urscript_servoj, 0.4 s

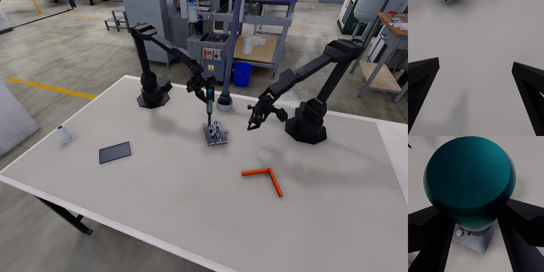R joints 74 0 107 -21 33 31, 227 -18 192, 36 58 -73, 84 -54 -1, 31. L joints 50 -10 125 14 51 -47, 238 192 113, 1 -32 -95, -100 0 -1, 66. Camera 967 231 738, -66 -25 -71, -34 94 -2
servoj([1.2993, -0.0029, 1.8713, -0.3685, 0.5681, 0.5442]) # right
rq_move(136) # right
servoj([0.8798, -0.1793, 2.1875, 0.2524, 0.8935, -0.8240]) # left
rq_move(0) # left

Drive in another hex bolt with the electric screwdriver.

servoj([1.2993, -0.0018, 1.8752, -0.3709, 0.5630, 0.5467]) # right
rq_move(154) # right
